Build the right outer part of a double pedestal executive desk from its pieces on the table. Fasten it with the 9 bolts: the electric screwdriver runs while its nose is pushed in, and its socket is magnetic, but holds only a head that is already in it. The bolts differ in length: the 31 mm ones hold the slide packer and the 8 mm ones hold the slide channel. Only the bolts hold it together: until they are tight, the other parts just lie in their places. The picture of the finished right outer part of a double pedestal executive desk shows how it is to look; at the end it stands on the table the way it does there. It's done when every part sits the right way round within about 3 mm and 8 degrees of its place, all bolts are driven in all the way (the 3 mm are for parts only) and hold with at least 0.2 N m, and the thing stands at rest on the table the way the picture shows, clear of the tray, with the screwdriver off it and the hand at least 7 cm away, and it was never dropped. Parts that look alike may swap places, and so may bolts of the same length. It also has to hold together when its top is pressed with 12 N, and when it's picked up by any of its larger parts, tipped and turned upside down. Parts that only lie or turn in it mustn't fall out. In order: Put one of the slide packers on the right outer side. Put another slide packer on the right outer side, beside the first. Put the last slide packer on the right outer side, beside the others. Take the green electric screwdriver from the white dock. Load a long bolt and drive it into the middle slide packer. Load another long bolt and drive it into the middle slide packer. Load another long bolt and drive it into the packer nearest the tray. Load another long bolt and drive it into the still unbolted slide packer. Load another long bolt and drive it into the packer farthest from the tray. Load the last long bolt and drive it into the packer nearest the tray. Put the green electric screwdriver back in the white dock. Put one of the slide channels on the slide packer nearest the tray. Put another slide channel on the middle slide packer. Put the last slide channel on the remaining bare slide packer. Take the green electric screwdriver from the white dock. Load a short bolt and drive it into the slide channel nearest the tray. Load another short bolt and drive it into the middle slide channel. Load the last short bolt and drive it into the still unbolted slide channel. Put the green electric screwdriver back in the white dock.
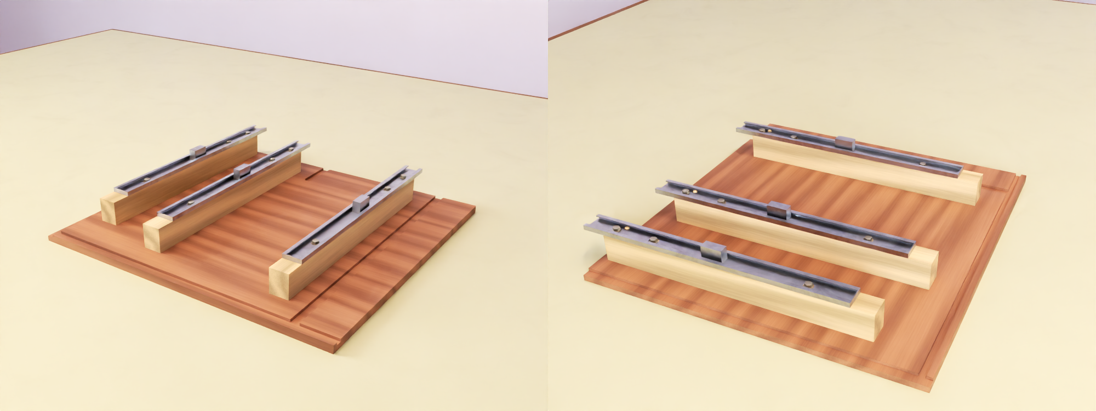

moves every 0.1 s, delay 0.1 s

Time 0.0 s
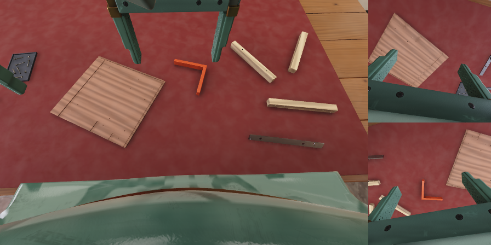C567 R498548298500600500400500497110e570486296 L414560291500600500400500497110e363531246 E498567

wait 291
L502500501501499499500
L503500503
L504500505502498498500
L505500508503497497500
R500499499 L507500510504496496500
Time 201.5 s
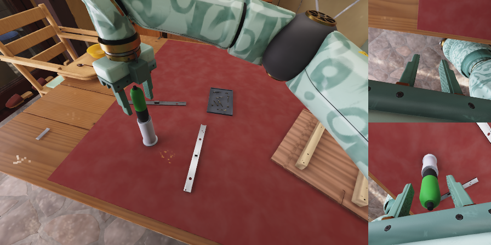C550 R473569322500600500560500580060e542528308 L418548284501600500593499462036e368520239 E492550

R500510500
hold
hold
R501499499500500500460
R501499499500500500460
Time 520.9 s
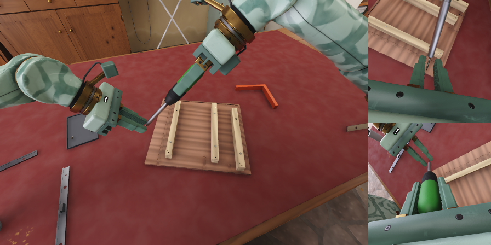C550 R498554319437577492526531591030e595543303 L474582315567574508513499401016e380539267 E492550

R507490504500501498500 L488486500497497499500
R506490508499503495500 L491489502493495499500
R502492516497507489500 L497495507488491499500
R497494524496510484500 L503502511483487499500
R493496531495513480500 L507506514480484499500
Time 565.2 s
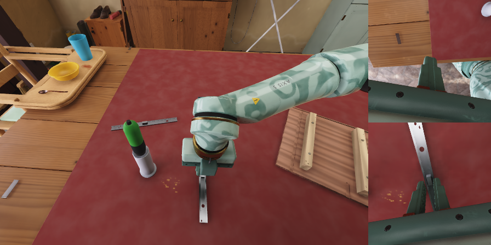C550 R513606293500600500600500495015e582534308 L417550284500600500593500462000e368513234 E492550

R501507500
R501504500
hold
R500500500501501499485
hold
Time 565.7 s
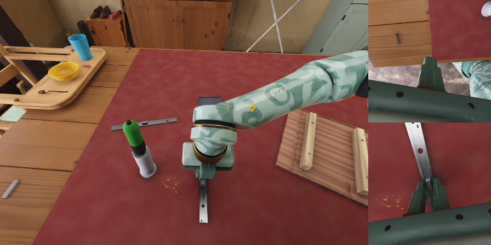C550 R513610293500600500600500495015e582537308 L417550284500600500593500462000e368513234 E492550

R500500500500500500500
hold
R500499499
R500496499
R500492500
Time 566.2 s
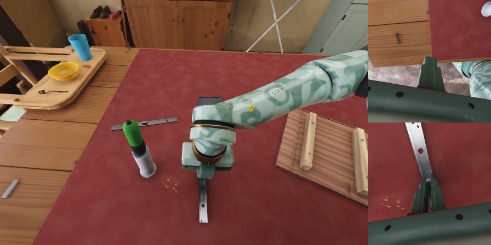C550 R513610293500600500600500495007e582537309 L417550284500600500593500462000e368513234 E492550

R500485501
R500477501
R501470501500498500500
R503468502500495500500
R506471507500490500500
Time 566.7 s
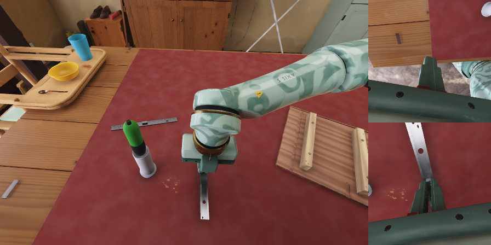C550 R514600294500600500600500496007e583531308 L417550284500600500593500462000e368513234 E492550

R509478513500484500500
R512488519500477499500
R515495523500473499500
R516498525500470500500
R516498526500470500500
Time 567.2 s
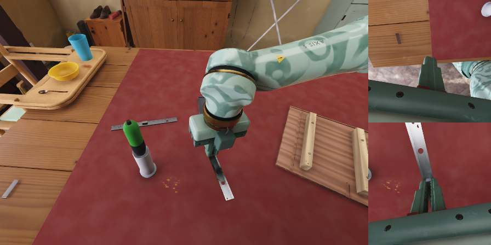C550 R519591302501600500596500529007e590523304 L417550284500600500593500462000e368513234 E492550

R515499526500470500500
R515499525501470500500
R516499524501470500500
R517497524500470500500
R518497525500469500500
